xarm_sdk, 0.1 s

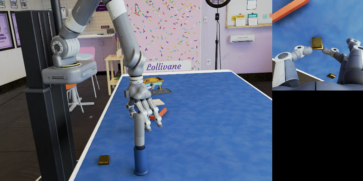R 499 -192 52, 4 -4 -100, 78 -62 5, 30, tips 0 -28 158, 30 100 173, 0 24 160, -30 100 173. Base. Camera 780 -1210 504, -26 92 -28, 96 26 -6
arm.set_servo_cartesian([499.5, -191.8, 51.8, 176.9, 0.1, 51.3])
arm.set_gripper_position(165)
arm.move_thumb(0.0, -28.4, 157.8)
arm.move_index(30.3, 100.2, 173.4)
arm.move_middle(0.0, 24.5, 160.4)
arm.move_ring(-30.3, 99.8, 173.4)
base.move(0.0, 0.0, 0.0)

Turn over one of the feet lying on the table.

arm.set_servo_cartesian([509.8, -180.6, 53.8, 176.9, 0.1, 51.4])
arm.set_gripper_position(82)
arm.move_thumb(0.0, -24.8, 156.6)
arm.move_index(30.3, 101.0, 172.7)
arm.move_middle(0.0, 20.0, 157.9)
arm.move_ring(-30.3, 99.9, 173.3)
